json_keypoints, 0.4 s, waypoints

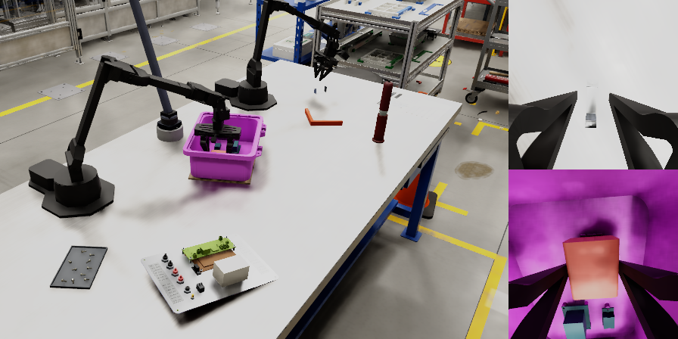R 290 -81 50, -2 1 -100, -89 -46 1, 54. L 243 739 80, -14 -22 -97, -85 53 0, 37. Camera 1162 -1195 852, -47 72 -52, 83 56 3
{"right": {"points": [292.3, -81.6, 170.0, 322.9, -63.8, 49.6, 257.2, -97.7, 50.6]}, "left": {"points": [260.0, 765.2, 195.4, 218.6, 754.0, 79.7, 267.4, 723.7, 79.4]}}

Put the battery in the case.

{"right": {"points": [292.8, -80.8, 165.2, 318.7, -65.7, 44.7, 261.9, -95.0, 45.8]}, "left": {"points": [260.1, 765.2, 195.3, 218.6, 753.9, 79.7, 267.3, 723.6, 79.4]}}
